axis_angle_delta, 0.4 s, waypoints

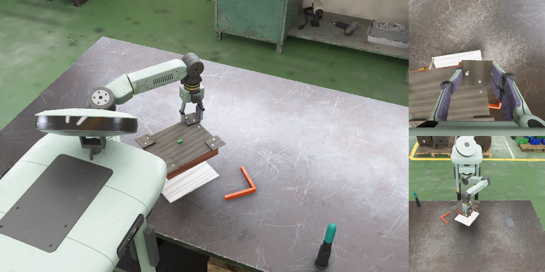R 758 5 207, -4 4 -100, 75 -66 -6, 58. Base. Camera -530 -610 1448, 67 29 -69, 39 -92 -1

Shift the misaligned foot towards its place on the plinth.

position: 0.0 0.0 0.0; rotation: -0.03 0.00 -1.00 1.4; gripper: 4.5
base: 0.0 0.0 0.0
